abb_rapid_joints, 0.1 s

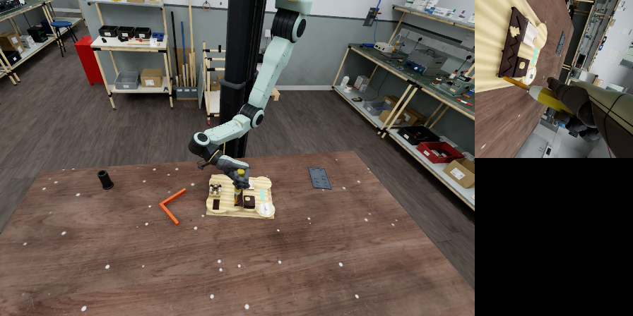R joints 102 22 78 70 -103 -165, 195 -557 937, 68 -62 -39, 64 76 -10, 0, tips 80 115 95, 28 41 85, 6 39 69, -16 37 60. Torso joints 686. Base. Camera 347 -1039 1592, -28 68 -68, 89 45 9
MoveAbsJ [102.4,21.6,78.3,69.7,-103.5,-164.7], vmax, fine, tool0;
g_MoveTo 0.0;
Set_thumb [79.7,114.6,95.0];
Set_index [28.2,40.7,85.2];
Set_middle [6.5,38.7,69.2];
Set_ring [-15.8,36.9,59.5];
Set_torso [685.7];
Set_base [0.0,0.0,0.0];

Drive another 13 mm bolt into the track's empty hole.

MoveAbsJ [102.5,21.6,77.8,69.7,-103.4,-165.0], vmax, fine, tool0;
Set_thumb [78.7,114.0,95.6];
Set_index [28.3,40.9,81.9];
Set_middle [6.4,42.4,68.5];
Set_ring [-15.9,41.8,58.5];
